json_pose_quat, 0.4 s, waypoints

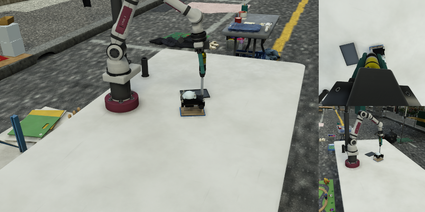R 388 113 964, 16 3 -99, 17 -98 0, 31. Camera 815 -1242 1535, -39 79 -47, 91 42 -4
{"arm": {"position": [0.388, 0.113, 0.964], "rotation": [0.006, -0.993, -0.087, -0.079], "gripper": 0.031}}

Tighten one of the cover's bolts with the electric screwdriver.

{"arm": {"position": [0.387, 0.113, 0.957], "rotation": [0.006, -0.994, -0.080, -0.076], "gripper": 0.000}}
